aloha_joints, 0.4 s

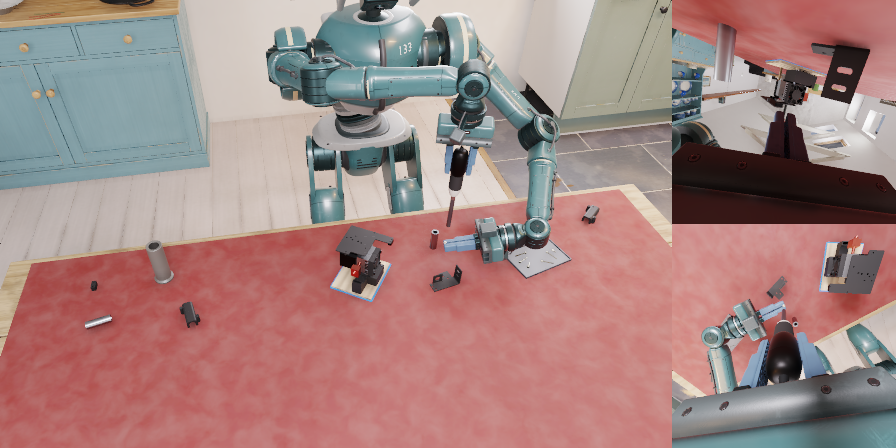R joints 108 -6 -90 64 -73 96 -89, 457 98 325, -1 0 -100, -34 -94 0, 34. L joints 44 40 -64 68 144 -73 75, 459 107 88, -17 -97 -19, 98 -17 0, 3. Torso joints 385. Base. Camera 1342 -315 1029, -73 12 -68, 17 99 -1
[0.775, 0.693, -1.121, 1.191, 2.519, -1.268, 1.306, 0.02, 1.887, -0.104, -1.572, 1.114, -1.269, 1.677, -1.561, 0.31, 0.385, 0.000, 0.000, 0.000]

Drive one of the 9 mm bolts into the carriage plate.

[0.778, 0.695, -1.123, 1.193, 2.518, -1.267, 1.305, 0.05, 1.880, -0.098, -1.576, 1.128, -1.276, 1.665, -1.554, 0.00, 0.385, 0.000, 0.000, 0.000]
